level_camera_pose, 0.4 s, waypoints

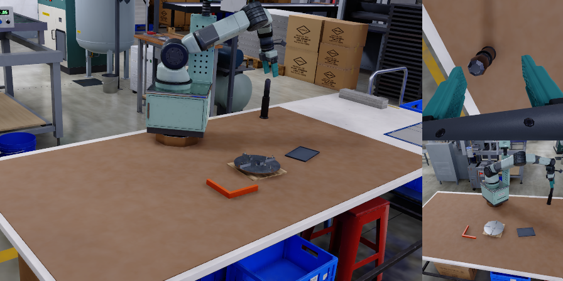R 339 490 2380, 26 96 13, 44 0 -90, 70. Camera 739, 2 35 94, 100 -7 0
R585623845526596513544500410070

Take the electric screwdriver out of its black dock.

R584624852523596514553500415070
